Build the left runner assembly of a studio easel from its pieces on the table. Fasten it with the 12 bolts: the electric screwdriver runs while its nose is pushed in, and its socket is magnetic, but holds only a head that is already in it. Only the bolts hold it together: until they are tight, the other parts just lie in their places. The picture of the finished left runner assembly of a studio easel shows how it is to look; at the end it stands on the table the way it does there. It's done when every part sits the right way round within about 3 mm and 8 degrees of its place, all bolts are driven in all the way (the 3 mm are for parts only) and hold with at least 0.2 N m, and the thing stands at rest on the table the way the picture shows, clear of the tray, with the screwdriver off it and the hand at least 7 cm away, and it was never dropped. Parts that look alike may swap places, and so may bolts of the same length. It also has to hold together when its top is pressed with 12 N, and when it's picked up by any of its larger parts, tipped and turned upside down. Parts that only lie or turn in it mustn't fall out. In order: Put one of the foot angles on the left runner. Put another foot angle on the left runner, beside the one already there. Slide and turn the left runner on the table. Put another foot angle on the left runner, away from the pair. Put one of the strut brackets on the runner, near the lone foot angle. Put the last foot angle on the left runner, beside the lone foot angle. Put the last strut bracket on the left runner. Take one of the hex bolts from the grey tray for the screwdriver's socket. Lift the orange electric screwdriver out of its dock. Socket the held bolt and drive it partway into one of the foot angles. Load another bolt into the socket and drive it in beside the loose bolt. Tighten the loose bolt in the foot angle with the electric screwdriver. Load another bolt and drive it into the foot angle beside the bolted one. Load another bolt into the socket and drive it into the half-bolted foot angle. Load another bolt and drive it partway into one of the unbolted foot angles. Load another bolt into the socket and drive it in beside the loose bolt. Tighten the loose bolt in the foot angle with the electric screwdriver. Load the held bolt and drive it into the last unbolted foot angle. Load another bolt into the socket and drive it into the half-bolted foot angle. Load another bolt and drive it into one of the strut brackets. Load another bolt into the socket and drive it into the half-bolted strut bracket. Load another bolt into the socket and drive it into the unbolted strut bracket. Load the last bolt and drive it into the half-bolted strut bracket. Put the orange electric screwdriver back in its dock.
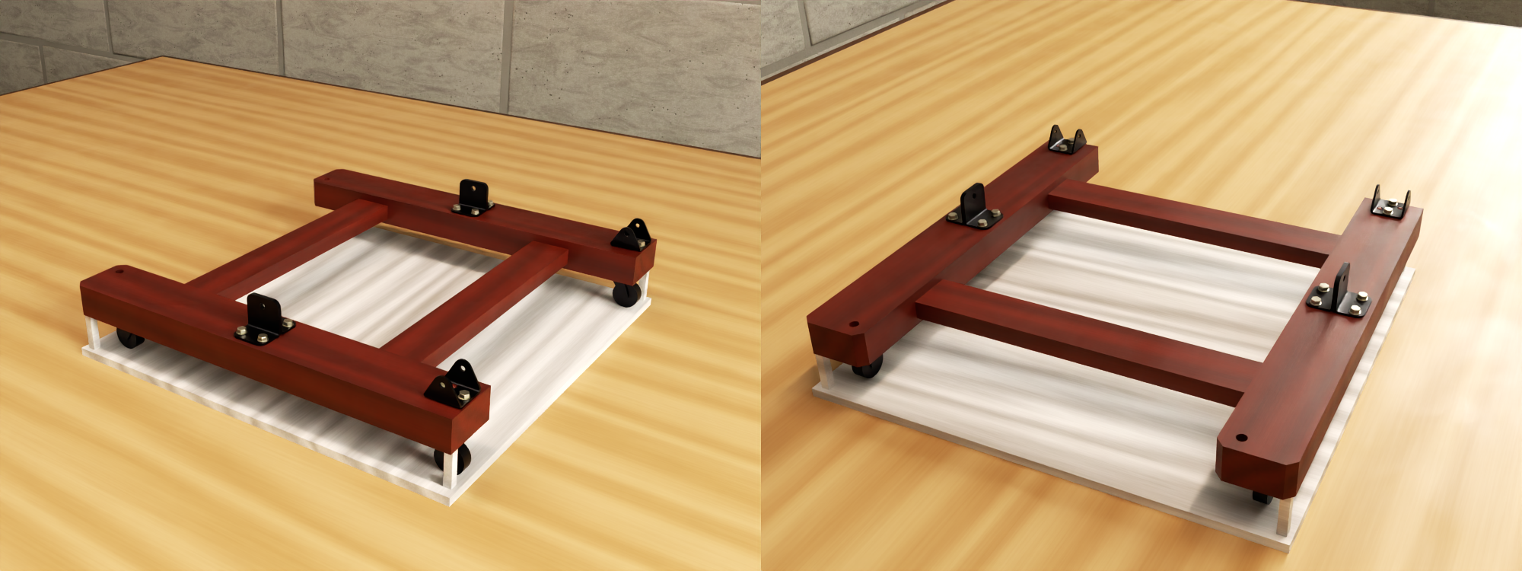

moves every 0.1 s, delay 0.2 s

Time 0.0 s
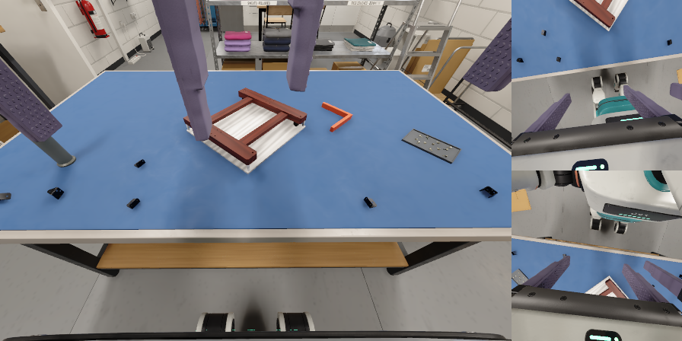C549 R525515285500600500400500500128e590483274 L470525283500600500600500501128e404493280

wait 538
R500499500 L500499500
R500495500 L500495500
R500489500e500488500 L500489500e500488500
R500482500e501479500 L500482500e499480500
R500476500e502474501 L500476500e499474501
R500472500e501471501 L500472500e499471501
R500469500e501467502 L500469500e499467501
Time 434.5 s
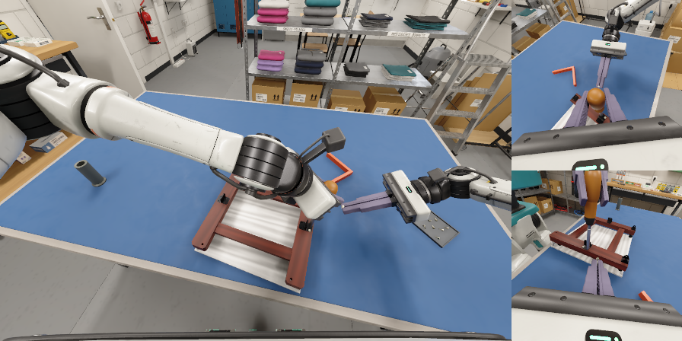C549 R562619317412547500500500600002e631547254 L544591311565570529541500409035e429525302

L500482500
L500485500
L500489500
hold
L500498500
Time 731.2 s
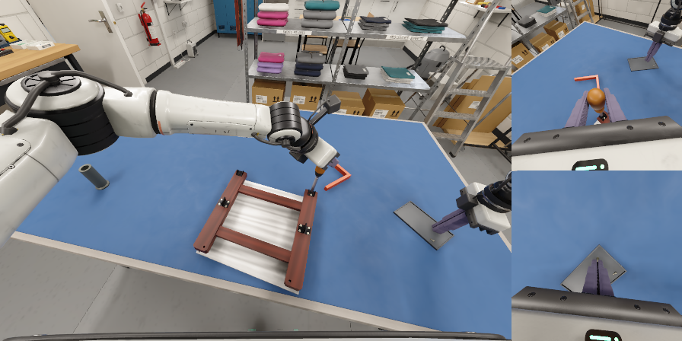C549 R648645314496600503455501411002e634539251 L553595345561570537552500415035e440533303

R492476501500492503500 L500507500
R488468500501487504500 L500507500
R484465501502481506500
R480466501502476508500
R477471502503474509500
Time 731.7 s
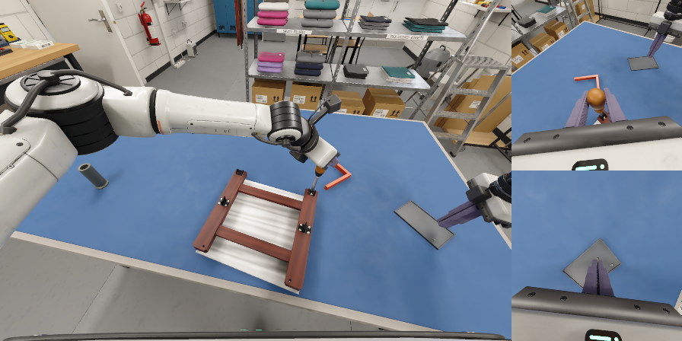C549 R645634314492600504466501406002e635536245 L553595345561570537552500415035e441533303

R477479502505473509500
R477488501506473509500
R476495502507473509500 L500506500
R476499502507473509500
R476499502508473509500
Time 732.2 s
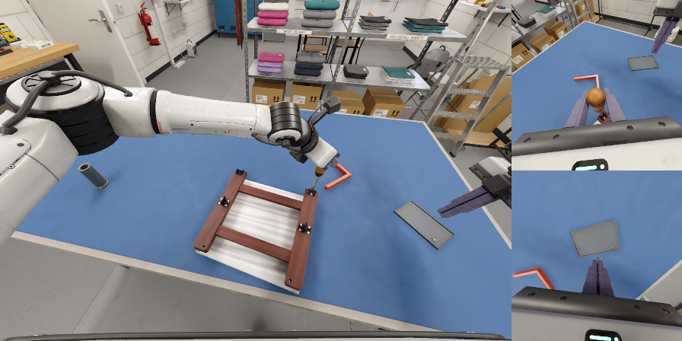C549 R633620315476597504514507401002e636535241 L553595345561570537552500415035e441533303

R476499501510474509500
R476500500511474509500e500498501
R476499501512474509500 L500506500
R476499502513475509500
R477499502514475510500
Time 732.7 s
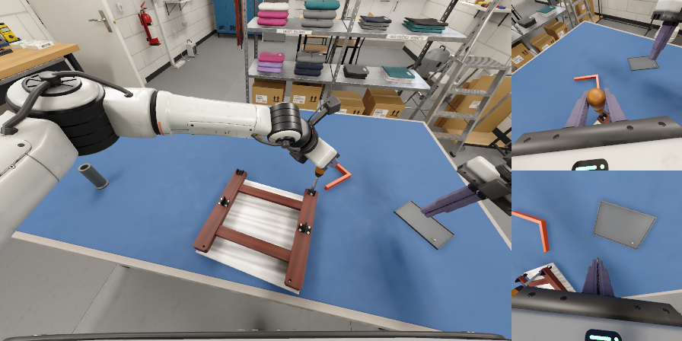C549 R620620315458591503557529423002e636536243 L553596345561570537552500415035e441533303

R477499502515475510500
R477499502515476509500
R476499501516477509500
R476498501517478509500
R477499502518478509500
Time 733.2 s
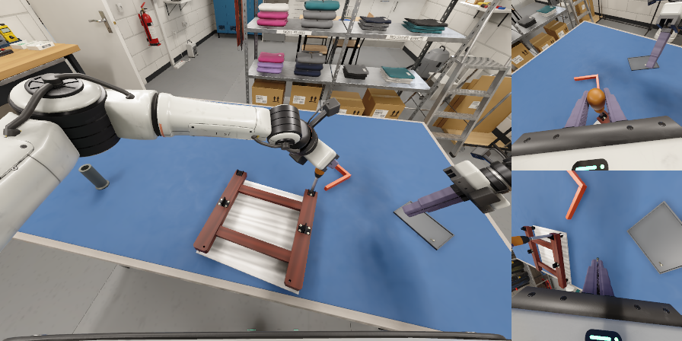C549 R607619315442582502577555467002e635538245 L553596345561570537552500415035e441533303

R477499502519479509500 L500506500
R477498502519480509500
R477498501520480509500
R477498502521481510500
R477499502521482510500
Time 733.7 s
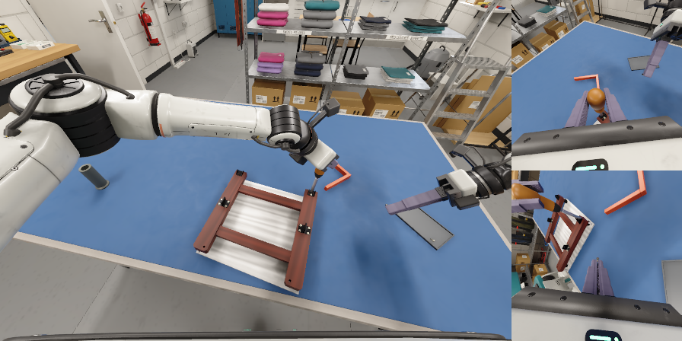C549 R594618316429570502569570520002e635540247 L553596345561570537552500415035e441534303

R477498502522482509500 L500506500
R477498501523483509500
R477498501523484509500
R478499501524485509500 L500506500
R478501501524486510500e496507509
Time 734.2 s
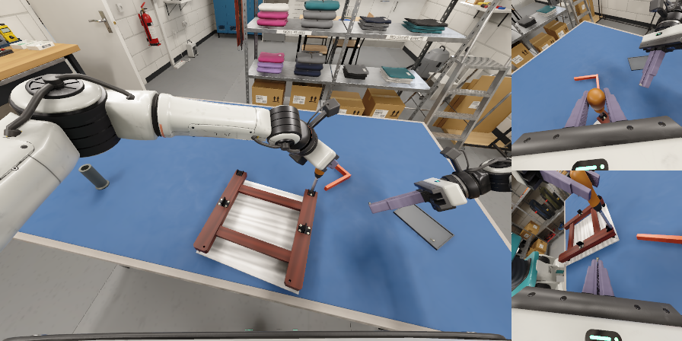C549 R581617317417556501541561568002e633544250 L553597345561570537552500415035e441534303

R478505502525487510500
R478509503525488509500
R480512502523490508500
R483513502521492507500 L500506501
R487512501516494506500 L500504501
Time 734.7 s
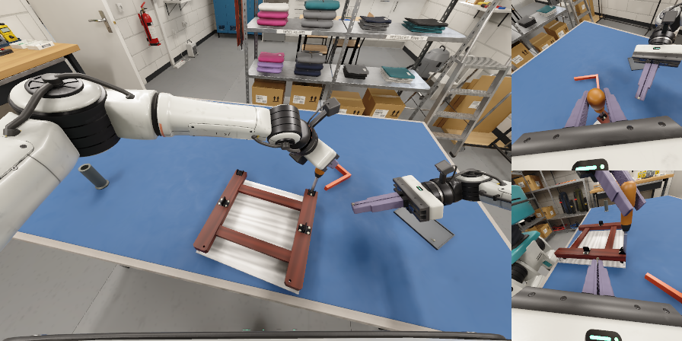C549 R569619317408540500512526596002e631549255 L553596345561570537552500415035e441533303

R491508500510496504500 L500499501500498500500
R496504500506498502500 L499495501500497500500
R499502500503499500500 L500494500
L500489500
L500482500
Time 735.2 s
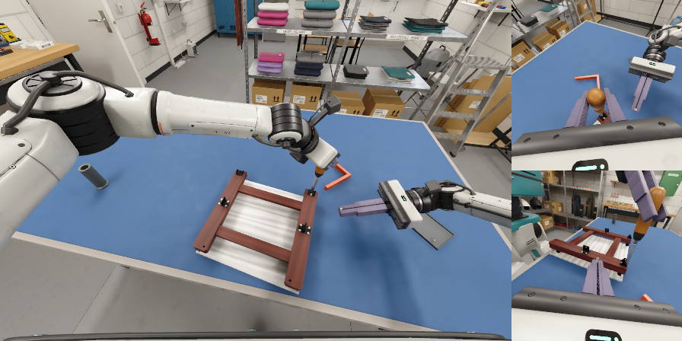C549 R562624317405531500500501600002e628556258 L552595345560570538554500416035e441533303

L500483499
L501488499
L500493500
hold
hold
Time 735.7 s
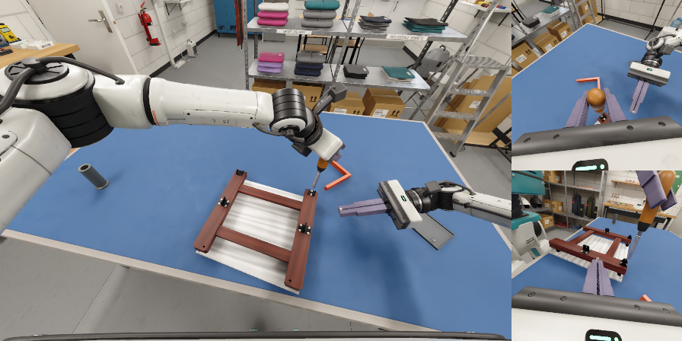C549 R562624317405531500500500600002e628556258 L552589345560570539555500416035e440529303

hold
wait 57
L500498500
L500496499
L502493495
L505491490
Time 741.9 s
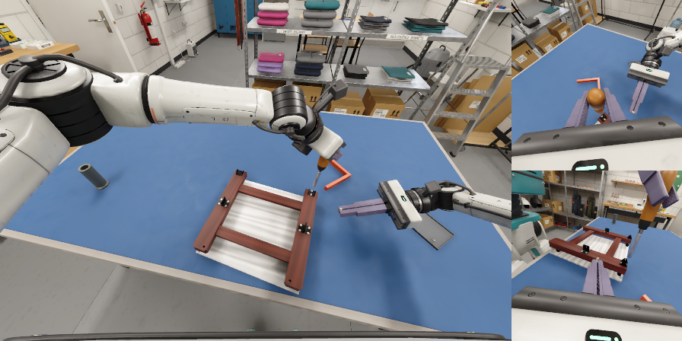C549 R562624317405531500500500600002e628556258 L552588345560570539554500416035e440529303

L511487481
L515484473
L519484465
L520485463499500499500
L518490467
